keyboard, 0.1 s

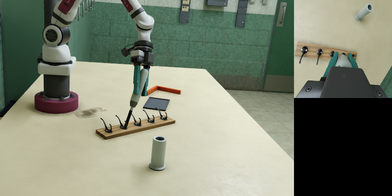R 4 351 1155, 0 90 -44, -68 -32 -66, 30. Camera 1252, 2 31 95, 100 -8 0

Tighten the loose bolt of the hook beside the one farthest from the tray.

> d3 w2 k1 j1 x30
